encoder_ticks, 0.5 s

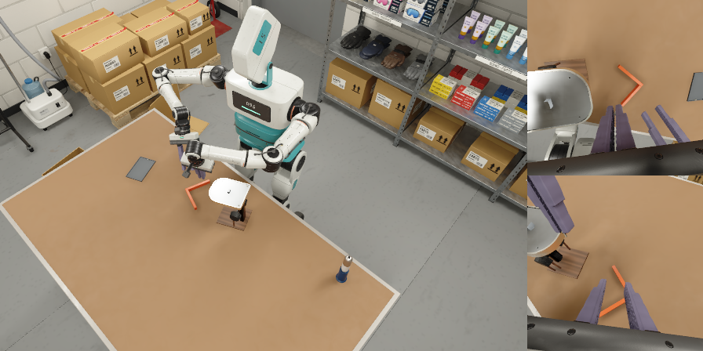R joints 63 71 -70 135 -114 60 -136, 427 -176 186, 42 37 -83, 42 -89 -19, 36. L joints 91 4 -79 65 -78 97 -98, 466 -52 255, -21 -17 -96, 32 -94 10, 5. Torso joints 378. Base. Camera 1201 757 1615, -51 -34 -79, -55 84 0
2760,2852,1255,3579,754,2731,496,36,3085,2091,1144,2792,1159,3150,929,5,378,0,0,2048

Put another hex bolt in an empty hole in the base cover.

2721,2961,1271,3434,967,2750,543,36,3109,2160,1155,2976,1121,3180,631,0,378,0,0,2048
